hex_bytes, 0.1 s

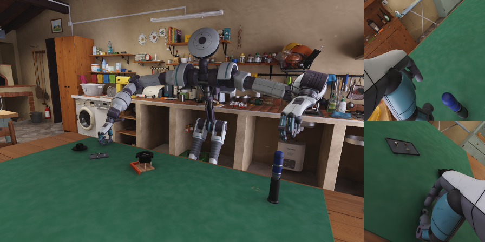R -577 530 1554, 0 100 0, -48 0 -88, 11, tips 24 36 133, 26 81 136, 9 54 93. L 433 229 809, 0 100 0, 75 1 66, 36, tips 22 -19 142, 23 -97 143, 9 -54 93. Base. Camera 531, 1 21 98, 100 -2 0

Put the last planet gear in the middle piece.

7FC7FE80F800800800E79800800800800800800800800800800800800800800800B20800800800800800800800800800800800800
